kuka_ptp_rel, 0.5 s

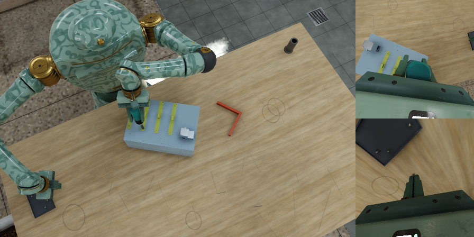R joints 100 71 -87 95 126 -102 -11, 523 -410 73, 1 13 -99, -92 39 4, 2. L joints 124 22 -73 119 127 -118 113, 465 18 296, 47 -18 -86, -40 -91 -3, 33. Torso joints 184. Base. Camera 864 8 1384, -29 13 -95, 43 90 0

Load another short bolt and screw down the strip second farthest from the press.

R: PTP_REL {A1 -4.39, A2 3.13, A3 -0.08, A4 -7.44, A5 -6.17, A6 2.04, A7 -33.97}
R: GRIP(0.0)
L: PTP_REL {A1 -0.40, A2 -0.07, A3 -0.09, A4 -0.08, A5 -0.38, A6 0.07, A7 -0.12}
L: GRIP(0.4)
SET_torso({t1 1.5})
